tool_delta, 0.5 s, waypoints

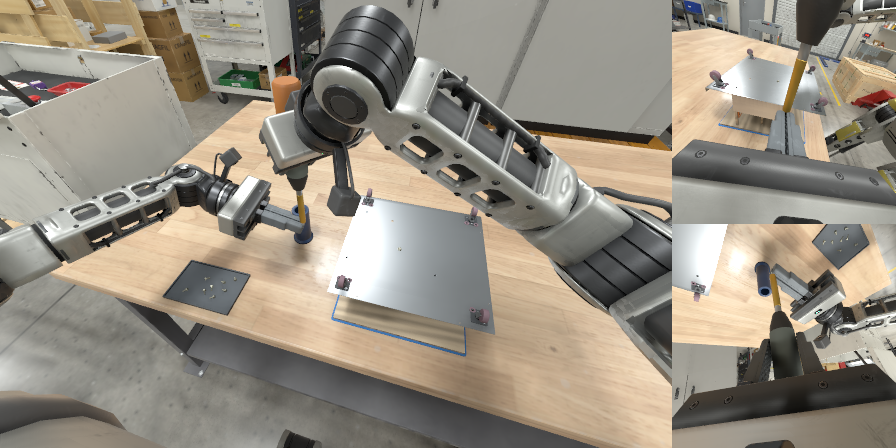R -58 220 338, -37 73 57, -84 0 -54, 34. L -70 354 342, 94 25 -23, -24 1 -97, 1. Base. Head 16 46. Camera 508, 0 72 70, 100 0 0

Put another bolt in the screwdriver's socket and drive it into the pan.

R500502499521500524466 L500500500500500500499 B500500500 E501500
